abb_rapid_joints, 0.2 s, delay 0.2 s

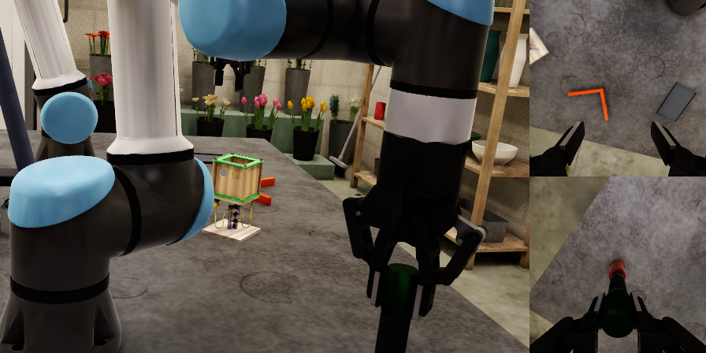R joints -59 -11 123 113 90 -100, 372 -682 192, 0 0 -100, -65 76 0, 34. L joints -2 -17 118 102 90 15, 427 301 251, 0 0 -100, -30 95 1, 85. Camera 67 -1169 439, 30 92 -26, 95 -28 10
T_ROB_R: MoveAbsJ [-59.2,-10.7,123.1,112.8,89.9,-99.8], vmax, fine, tool0;
T_ROB_R: g_MoveTo 34.3;
T_ROB_L: MoveAbsJ [-2.4,-16.5,118.2,101.7,89.8,14.9], vmax, fine, tool0;
T_ROB_L: g_MoveTo 85.4;

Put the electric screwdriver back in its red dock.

T_ROB_R: MoveAbsJ [-59.1,-10.5,123.5,113.4,89.9,-99.7], vmax, fine, tool0;
T_ROB_R: g_MoveTo 25.9;
